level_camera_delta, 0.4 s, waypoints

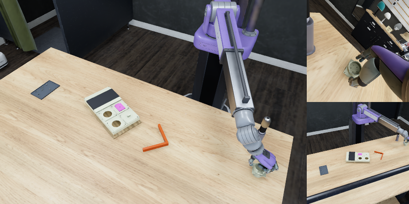R 489 967 562, 0 100 1, 94 0 -34, 62, tips 15 9 122, 24 87 123, 6 86 123, -8 31 78, -18 32 70. Base. Camera 1021, 1 71 71, 100 -1 0

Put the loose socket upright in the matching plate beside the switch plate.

R501510500500500500499t500500500i500500500m500500500r500500499l500500500
